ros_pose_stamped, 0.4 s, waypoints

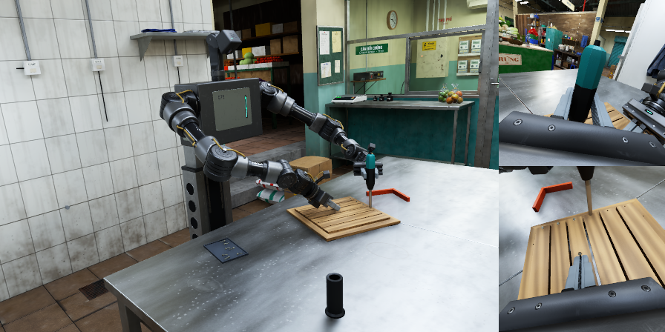R 591 89 40, 33 70 -64, 90 -43 0, 2. L 685 183 162, 58 -82 0, -82 -58 -1, 32. Base. Camera 1369 -1083 588, -71 66 -25, 69 72 -7
right_pose: {position: {x: 0.5910, y: 0.0893, z: 0.0397}, orientation: {x: -0.764, y: -0.485, z: -0.361, w: 0.228}}
right_gripper: {position: 0.0019}
left_pose: {position: {x: 0.6852, y: 0.1827, z: 0.1622}, orientation: {x: 0.627, y: -0.328, z: 0.628, w: 0.323}}
left_gripper: {position: 0.0319}
base: {forward: 0.0000, left: 0.0000, turn_left: 0.000}

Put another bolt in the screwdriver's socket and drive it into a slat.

right_pose: {position: {x: 0.5917, y: 0.0888, z: 0.0369}, orientation: {x: -0.765, y: -0.486, z: -0.358, w: 0.227}}
right_gripper: {position: 0.0034}
left_pose: {position: {x: 0.6849, y: 0.1833, z: 0.1549}, orientation: {x: 0.630, y: -0.328, z: 0.626, w: 0.322}}
left_gripper: {position: 0.0004}
